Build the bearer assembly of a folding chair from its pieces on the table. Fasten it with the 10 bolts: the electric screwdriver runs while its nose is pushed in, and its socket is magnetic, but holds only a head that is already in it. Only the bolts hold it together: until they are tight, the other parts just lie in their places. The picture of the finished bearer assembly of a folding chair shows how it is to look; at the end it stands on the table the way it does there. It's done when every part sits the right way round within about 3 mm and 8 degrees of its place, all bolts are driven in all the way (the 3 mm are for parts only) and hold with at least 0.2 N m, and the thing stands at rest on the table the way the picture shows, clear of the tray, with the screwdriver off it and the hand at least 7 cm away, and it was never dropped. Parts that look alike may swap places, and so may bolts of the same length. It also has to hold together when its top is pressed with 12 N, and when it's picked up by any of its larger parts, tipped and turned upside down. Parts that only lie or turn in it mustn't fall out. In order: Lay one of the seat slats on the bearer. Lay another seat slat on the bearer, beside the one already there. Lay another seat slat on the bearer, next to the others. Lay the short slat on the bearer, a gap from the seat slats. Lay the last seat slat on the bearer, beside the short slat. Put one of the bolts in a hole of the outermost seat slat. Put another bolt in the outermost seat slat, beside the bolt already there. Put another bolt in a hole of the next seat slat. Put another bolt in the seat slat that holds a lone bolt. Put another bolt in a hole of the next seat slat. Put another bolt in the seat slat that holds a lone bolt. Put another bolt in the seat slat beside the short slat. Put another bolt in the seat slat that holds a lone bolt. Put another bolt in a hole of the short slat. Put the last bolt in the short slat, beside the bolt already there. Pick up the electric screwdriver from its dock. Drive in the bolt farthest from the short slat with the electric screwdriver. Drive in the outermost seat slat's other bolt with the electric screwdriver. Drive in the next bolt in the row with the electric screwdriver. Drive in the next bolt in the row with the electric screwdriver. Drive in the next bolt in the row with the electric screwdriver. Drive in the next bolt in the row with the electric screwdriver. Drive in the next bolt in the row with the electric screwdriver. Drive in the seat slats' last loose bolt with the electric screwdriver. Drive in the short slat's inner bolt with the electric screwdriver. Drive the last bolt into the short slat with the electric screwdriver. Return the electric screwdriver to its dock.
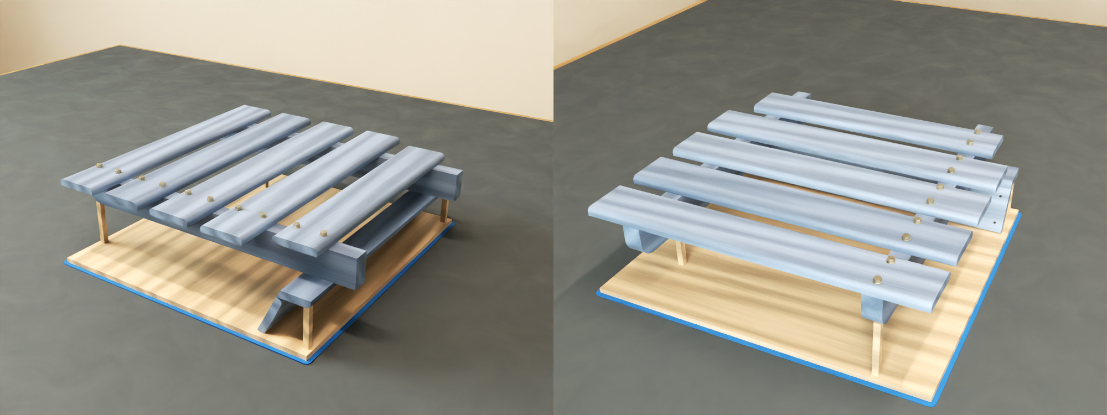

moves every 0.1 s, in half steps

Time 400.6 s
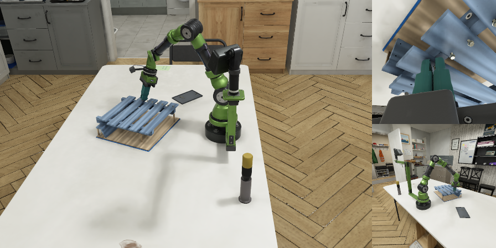C532 R436721670472595487543500410006e499622634

R498504498
hold
hold
R498500498
hold
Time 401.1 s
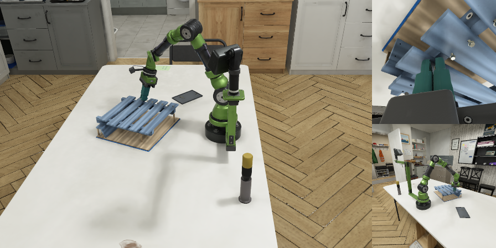C532 R436721670472595487543500410006e499622634

R498502498
R500502500
hold
hold
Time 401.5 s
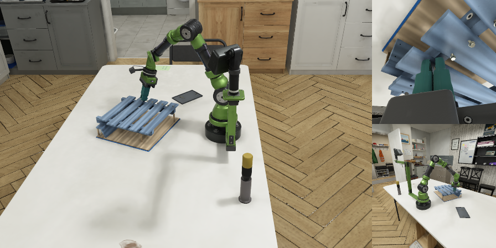C532 R436722670472595487543500410006e499623634

hold
hold
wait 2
R502500500500500502514
R502500500500500502505
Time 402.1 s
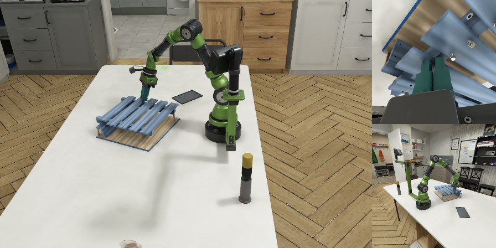C532 R436722670471595487543500410006e499622634

R500502500500500500500
hold
R500500500
hold
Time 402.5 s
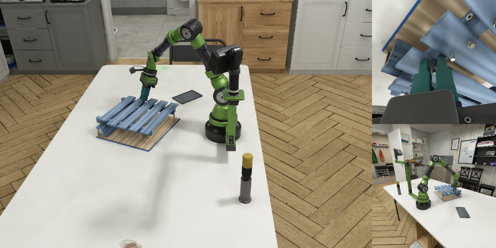C532 R436722670471595487543500410011e499622634

hold
hold
hold
hold
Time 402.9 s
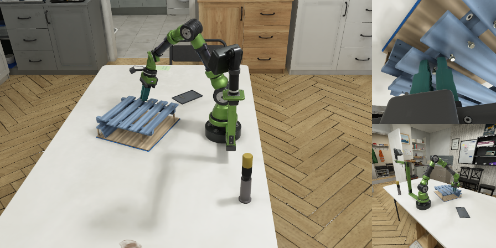C532 R436722670471595487543500410011e499622634

hold
hold
hold
hold
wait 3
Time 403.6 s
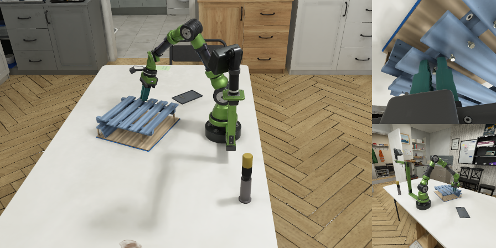C532 R436722670471595487543500410011e499622634

hold
hold
hold
hold
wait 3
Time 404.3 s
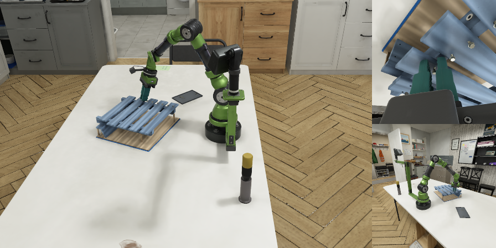C532 R436722670471595487543500410011e499622634

hold
hold
hold
hold
hold
